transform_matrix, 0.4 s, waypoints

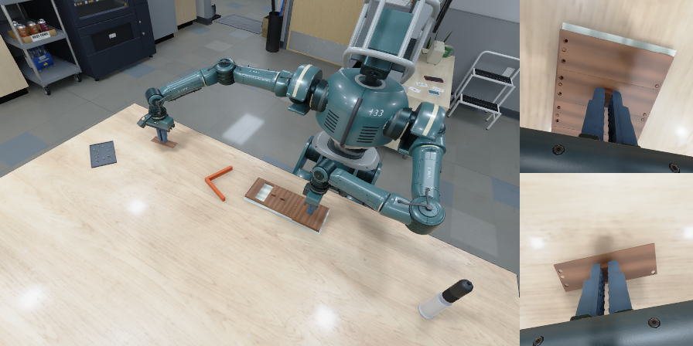R 320 -712 806, 0 0 -100, 17 -99 0, 7. L 306 -5 796, 0 2 -100, 100 3 0, 7. Base. Camera 978 73 1612, -64 -29 -71, -49 87 9
right matrix: 0.986 0.167 -0.003 0.320 0.167 -0.986 -0.002 -0.712 -0.003 0.002 -1.000 0.806; gripper: 0.007
left matrix: -0.034 0.999 0.003 0.306 0.999 0.034 0.015 -0.005 0.015 0.004 -1.000 0.796; gripper: 0.007
base: 0.000 0.000 0.000

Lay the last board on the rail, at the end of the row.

right matrix: 0.986 0.167 -0.003 0.320 0.167 -0.986 -0.003 -0.712 -0.003 0.003 -1.000 0.806; gripper: 0.000
left matrix: -0.034 0.999 0.005 0.306 0.999 0.034 -0.004 -0.005 -0.004 0.005 -1.000 0.795; gripper: 0.022
